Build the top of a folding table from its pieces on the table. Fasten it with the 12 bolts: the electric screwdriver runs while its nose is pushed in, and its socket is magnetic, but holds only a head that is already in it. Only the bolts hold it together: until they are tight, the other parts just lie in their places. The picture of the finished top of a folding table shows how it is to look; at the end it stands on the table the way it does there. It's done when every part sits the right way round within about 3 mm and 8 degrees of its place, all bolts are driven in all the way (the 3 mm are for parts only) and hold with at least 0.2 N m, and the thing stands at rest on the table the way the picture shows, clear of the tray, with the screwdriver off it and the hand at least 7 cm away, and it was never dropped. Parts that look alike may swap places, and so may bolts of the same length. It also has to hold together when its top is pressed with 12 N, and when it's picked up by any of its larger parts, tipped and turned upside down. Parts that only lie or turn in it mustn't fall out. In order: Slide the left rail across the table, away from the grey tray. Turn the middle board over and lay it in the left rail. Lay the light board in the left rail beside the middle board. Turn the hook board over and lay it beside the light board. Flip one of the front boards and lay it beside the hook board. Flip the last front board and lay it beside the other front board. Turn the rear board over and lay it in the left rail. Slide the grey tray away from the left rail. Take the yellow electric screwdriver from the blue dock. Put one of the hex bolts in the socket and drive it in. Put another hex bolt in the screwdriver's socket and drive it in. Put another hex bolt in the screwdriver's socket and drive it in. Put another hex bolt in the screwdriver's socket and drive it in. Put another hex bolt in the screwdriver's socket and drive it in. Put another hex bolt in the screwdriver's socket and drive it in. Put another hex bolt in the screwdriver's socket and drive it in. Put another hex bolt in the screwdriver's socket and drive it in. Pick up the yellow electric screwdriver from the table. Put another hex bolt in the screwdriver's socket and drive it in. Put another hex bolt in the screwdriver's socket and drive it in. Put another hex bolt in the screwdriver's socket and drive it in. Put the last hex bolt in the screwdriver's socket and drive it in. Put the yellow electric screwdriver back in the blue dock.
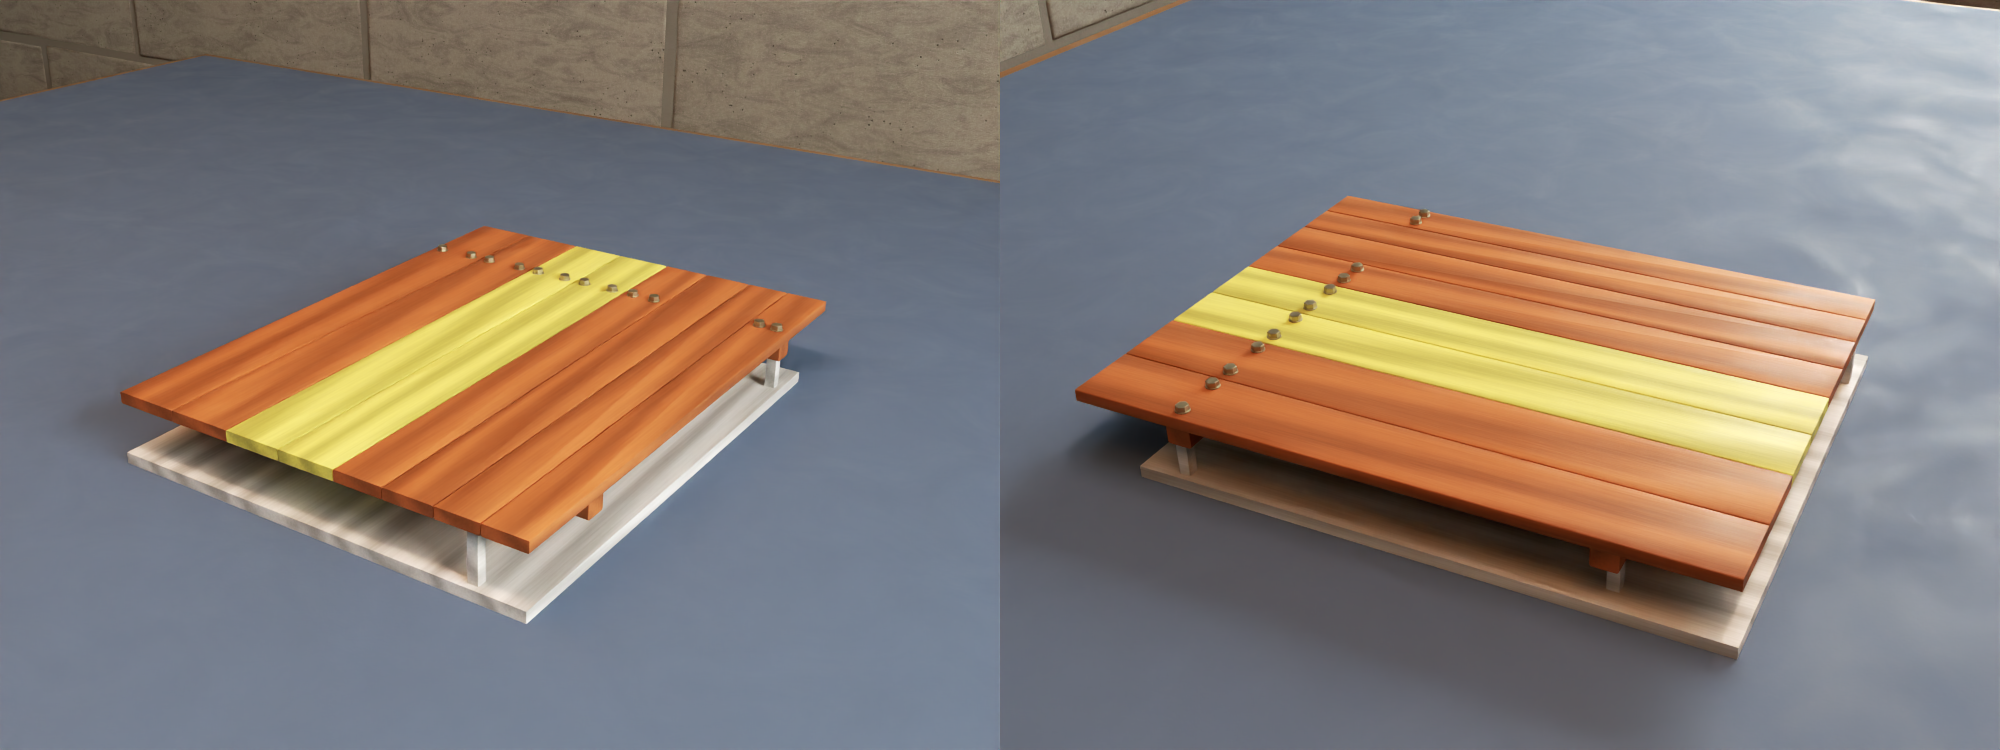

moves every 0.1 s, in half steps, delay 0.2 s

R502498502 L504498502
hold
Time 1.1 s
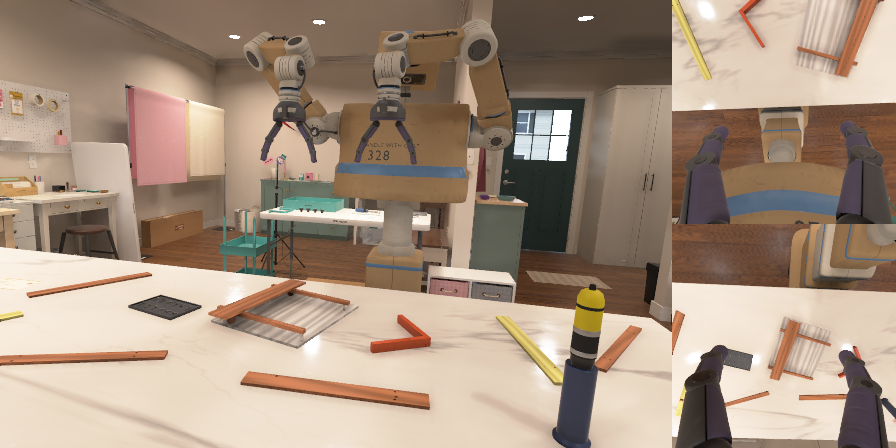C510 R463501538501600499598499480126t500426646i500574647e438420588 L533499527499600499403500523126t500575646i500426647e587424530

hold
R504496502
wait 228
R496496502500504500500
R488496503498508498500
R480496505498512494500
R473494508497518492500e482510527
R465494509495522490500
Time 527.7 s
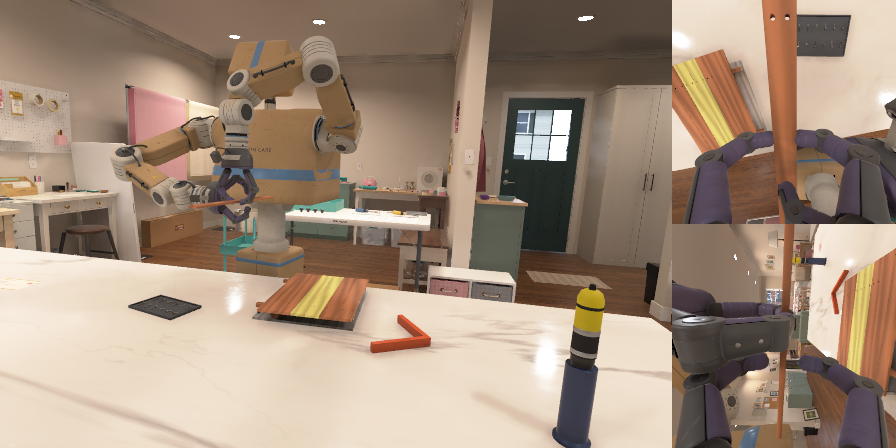C510 R442530527592500460498600497031t500476630i500523630e333511580 L437533517499600500409499541017t500518629i500484630e486442517

R440496531
R446496526
R461496519
R481498511
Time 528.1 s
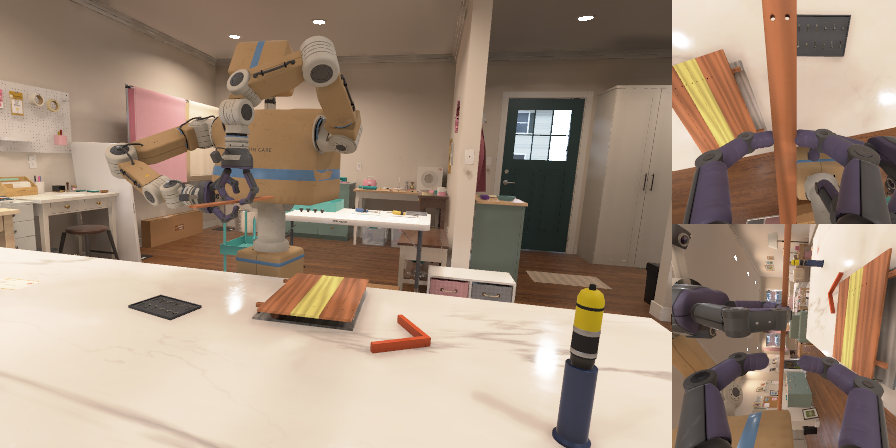C510 R431530531591501460498600497031t500476630i500523630e325509587 L437533517499600500409499541017t500518629i500484630e486442517

R494498506
hold
hold
hold
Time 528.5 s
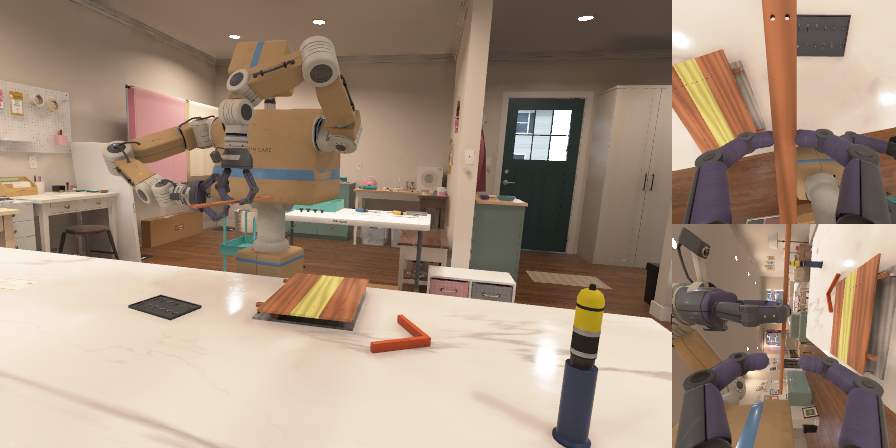C510 R426530534592501460498600497031t500476630i500523630e321507592 L437533517499600500409499541017t500518629i500484630e486442517

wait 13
Li500519489
hold
hold
hold
hold
hold
hold
hold
R494498504
R483498509
R465498519e480482524
R446498526
R428496535 L506506500
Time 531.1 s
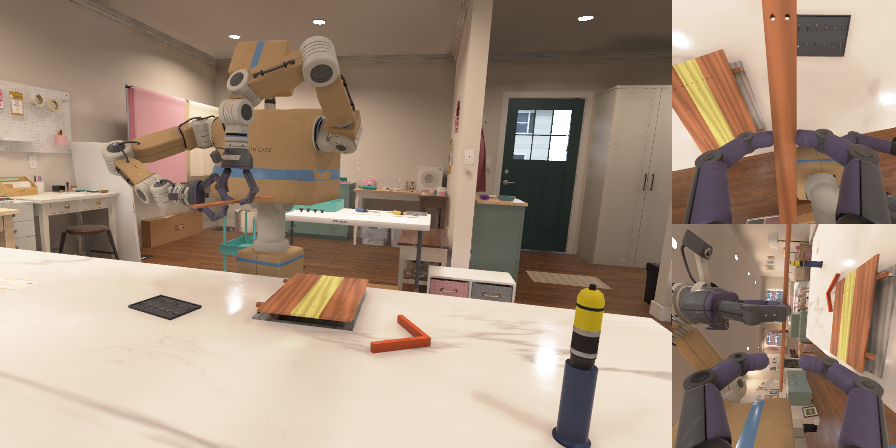C510 R424530535592500460498600497031t500476630i500523630e320507593 L437533517499600500409499541017t500518629i500484630e486442517

R415498542 L510518495500498500500
R405498545 L515536489500494500500
R405498543 L523554482500492500500
R409496541500498500500 L530574476500490500500
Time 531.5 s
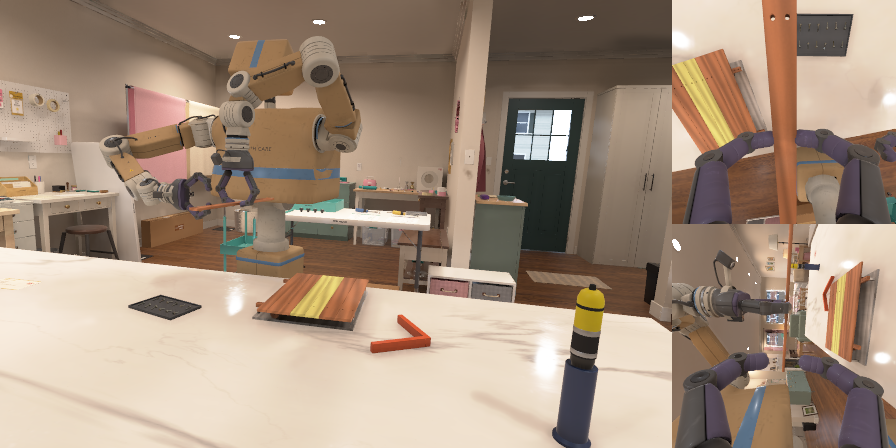C510 R409530541591501459498600497031t500476630i500523630e312502605 L438535516499600500409499541017t500518629i500484630e486443515

R415498540 L536586471500490502500
R426498536 L540592469498488502500
R440498531 L540598469498488502500
R463498519 L538594469498488500500
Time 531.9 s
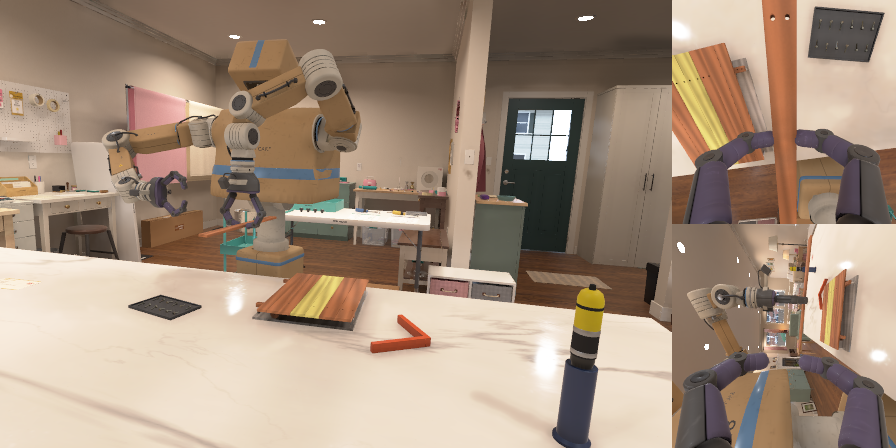C510 R391530549591501459498600498031t500476630i500523630e306496622 L442548512500600500406500535017t500518629i500484630e488453509

R483498509 L536592469498488500500e516576479
R494498502e500496494 L532580474498490502500
L525560480498492502500e515556489
L515536487
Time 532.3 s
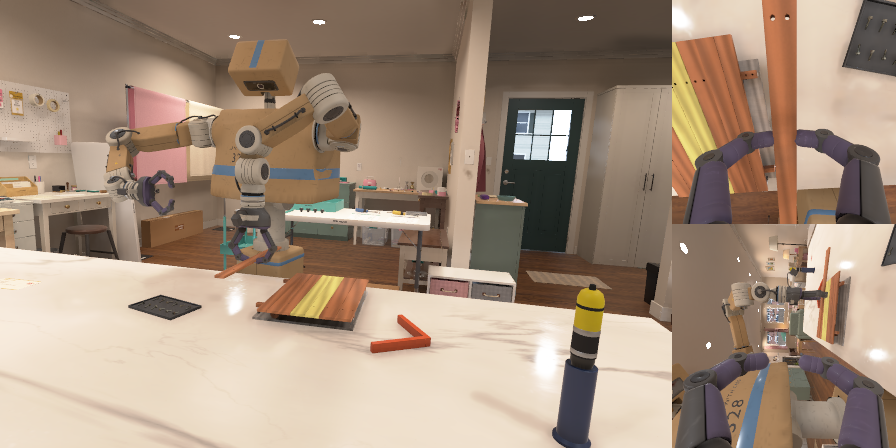C510 R379530555592501460498600498031t500476630i500523630e305494629 L451571505500600500403500526017t500518629i500484630e491469504

L510520493498498500500e510530497
Re498506500 L506506498
hold
R502494502
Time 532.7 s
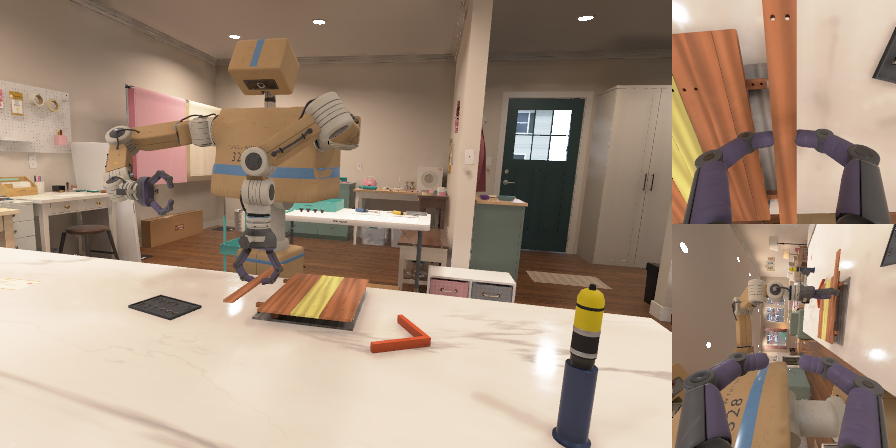C510 R379531554592501460498600498031t500476630i500523630e305494628 L454581501499600499403499522017t500518629i500484630e494478502

hold
hold
hold
hold
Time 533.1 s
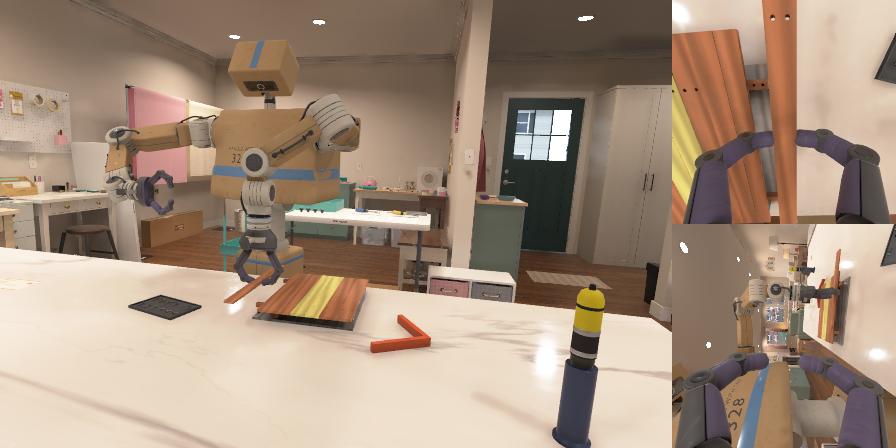C510 R379530555592501460498600498031t500476630i500523630e305494629 L454582501499600499402500522017t500518629i500484630e494478502

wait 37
L506500506500498496500
L511502511497498488500
L516504521494498476500
L520508529491498467500
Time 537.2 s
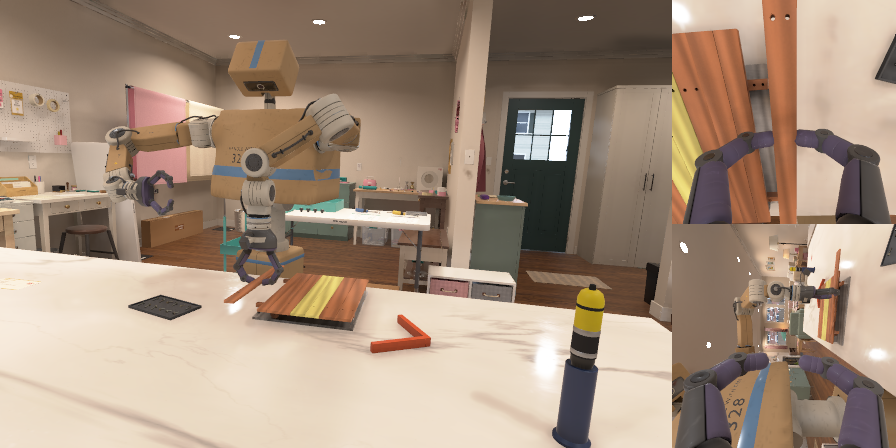C510 R379530555592501460498600498031t500476630i500523630e305494629 L455582502500600499402501522017t500518629i500484630e494478502

L525510534491498461500
L527512536491498459500
L524512532491498465500
L522512526492498473500
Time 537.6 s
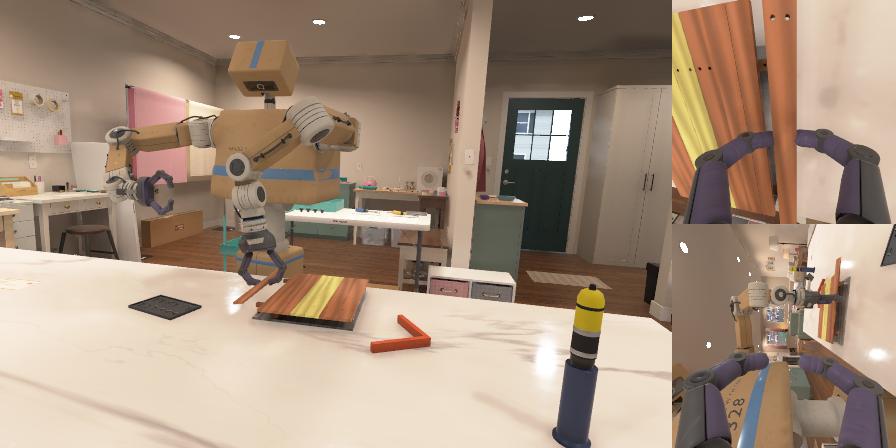C510 R379530555592501460498600498031t500476630i500523630e305494629 L459583507522597494405523520017t500518629i500484630e480480506

L517512515495500482500
L512510505
L508508501
L504504502
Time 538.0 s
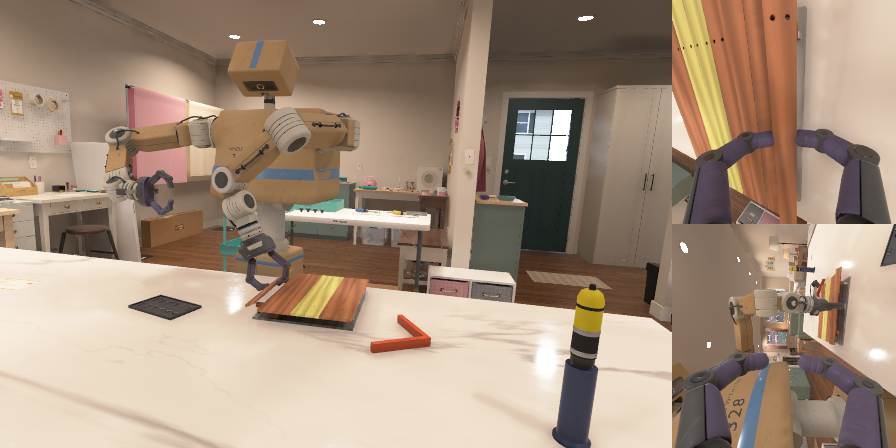C510 R379530555592501460498600498031t500476630i500523630e305494628 L463586512542590490411543517017t500518629i500484630e468486512

L502502502
hold
hold
hold
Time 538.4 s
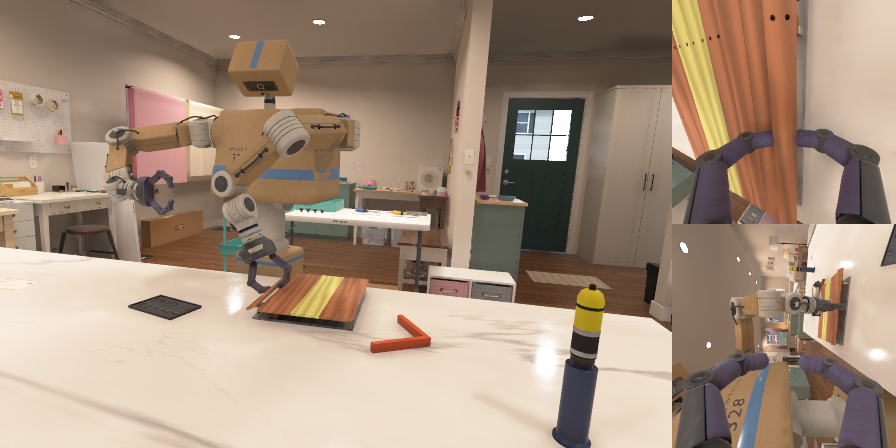C510 R379530555592501460498600498031t500476630i500523630e305494628 L464588512542590490412544517017t500518629i500484630e467487512

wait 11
Lt500493497i500511495
Lt500499500i500502500
Lt500502500i500498500
Lt500504500i500496500
Lt500506500i500493500
Lt500506500i500492500
Lt500502500i500495500
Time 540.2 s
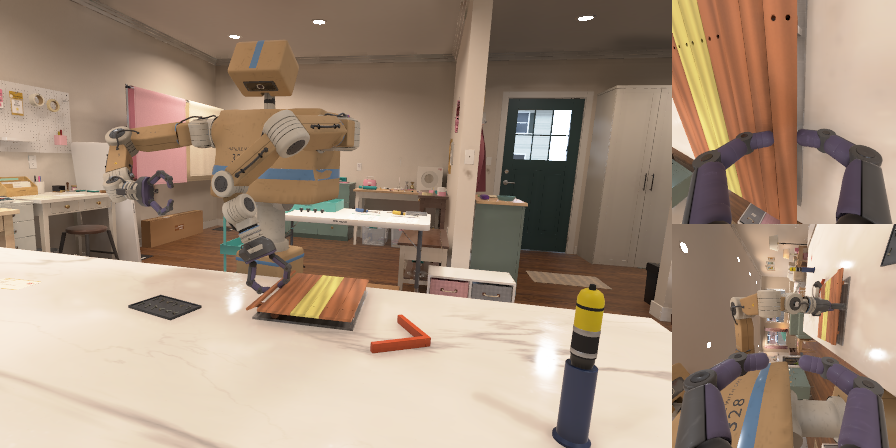C510 R379530555592501460498600498031t500476630i500523630e305494628 L463588512542590490412544517022t500521630i500482630e467487512

Li500498500
hold
hold
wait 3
L504496500
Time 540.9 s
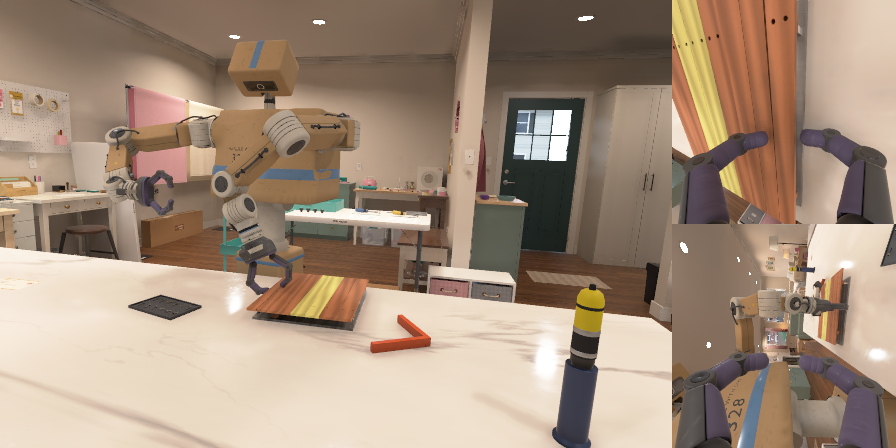C510 R379530555592501460498600498031t500476630i500523630e305494628 L464588512542590490412544517032t500525630i500476630e467487512

L506494500
L506492500
L506492502
L506492502
L506490500
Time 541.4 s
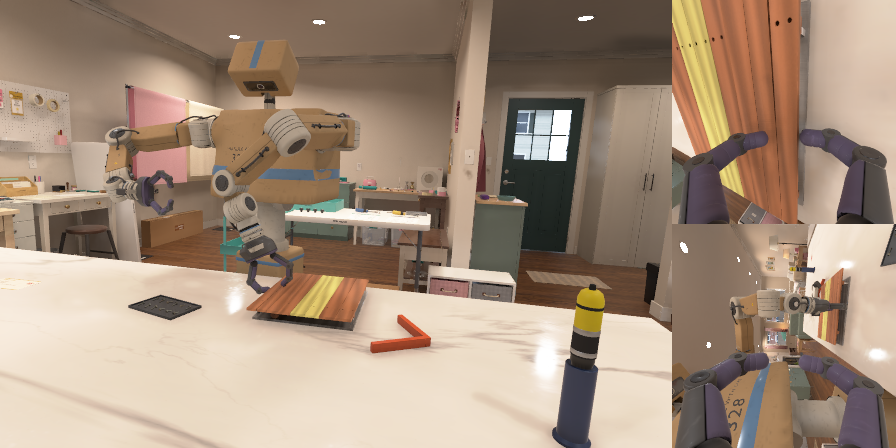C510 R379530555592501460498600498031t500476630i500523630e305494628 L464587512542590490412544517032t500525630i500476630e468487512

L504490500
L502488500500500502500
L500482496502500506500
L497482488505500514500
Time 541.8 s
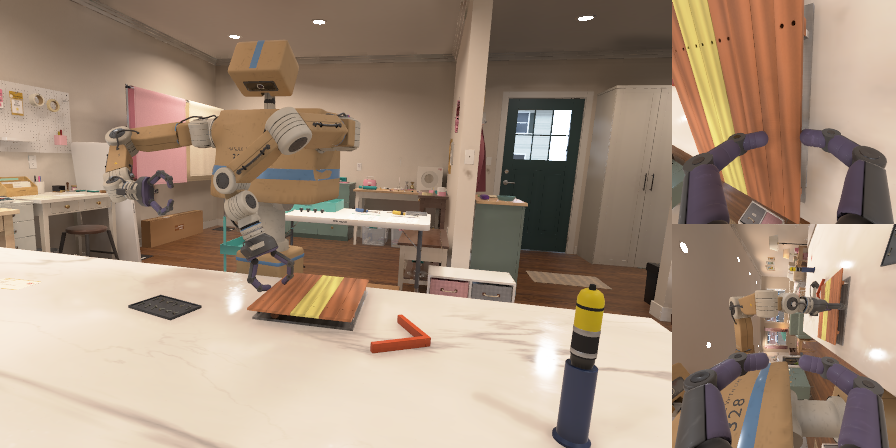C510 R379530555592501460498600498031t500476630i500523630e305494628 L465585512542590490412543517032t500525630i500476630e469485511

L496488476506500528500
L495494466509500537500
L493498462511500543500
L493498464509500541500
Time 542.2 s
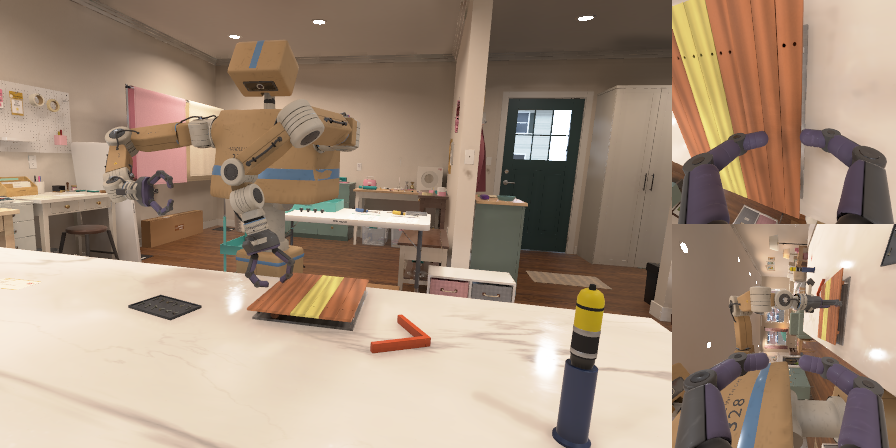C510 R379530555592501460498600498031t500476630i500523630e305494628 L463583508529595493406530518032t500525630i500476630e477481507

L496498470507500536500
L497498480506500526500
hold
L502498498500500504500
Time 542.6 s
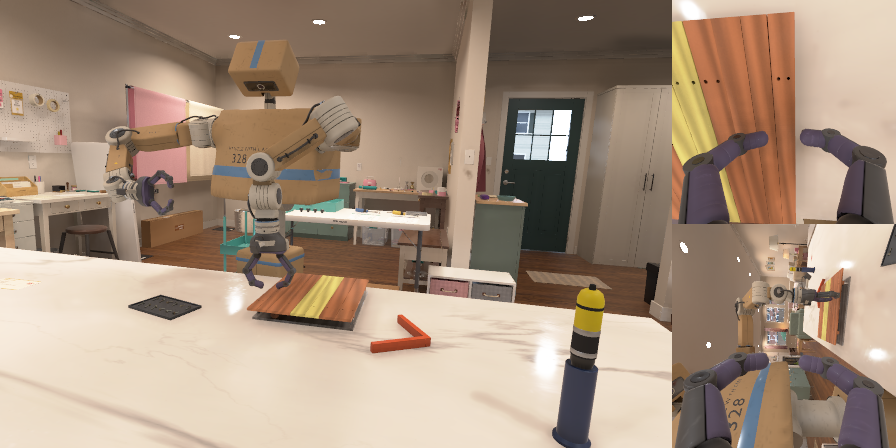C510 R379530555592501460498600498031t500476630i500523630e305494629 L461584501502600499402502520032t500525630i500476630e497479502

hold
hold
hold
hold
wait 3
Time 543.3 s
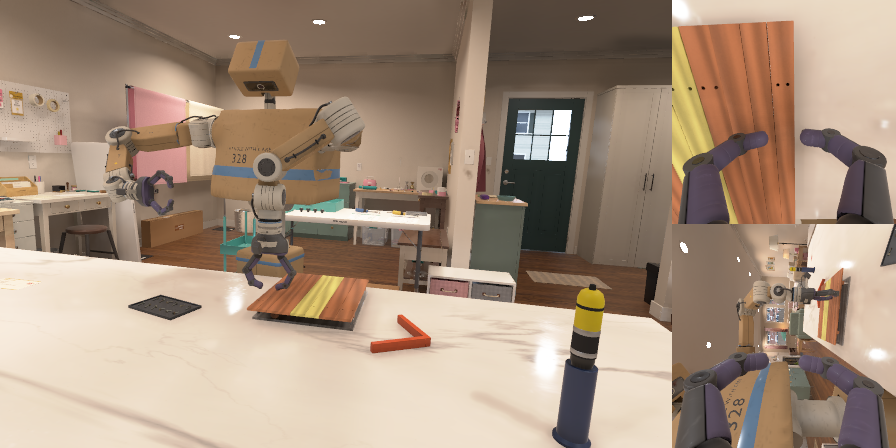C510 R379530555592501460498600498031t500476630i500523630e305494629 L461584500499600500402499520032t500525630i500476630e501479502

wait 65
Rt500497504i500504505
Rt500483513i500517514
Rt500469516i500536517
Rt500460511i500539511
Rt500466503i500533503
Ri500519499
